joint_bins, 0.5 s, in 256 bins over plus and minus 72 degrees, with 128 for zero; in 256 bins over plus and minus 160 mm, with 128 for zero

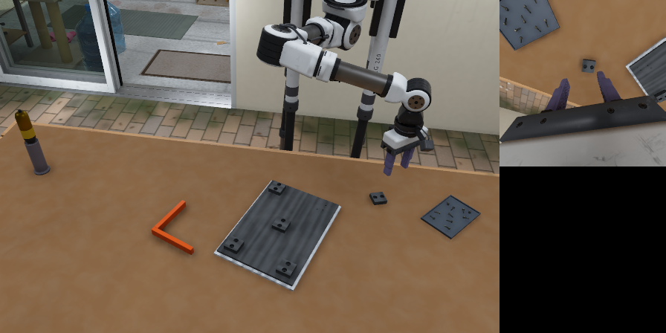R joints 33 103 -95 118 -81 79 43, 632 186 896, 0 0 -100, 64 -76 0, 52. Torso joints 622. Base. Camera 1614 -51 1671, -76 -13 -64, -17 98 1

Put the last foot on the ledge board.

128 128 128 128 128 128 128 121 128 122 167 128
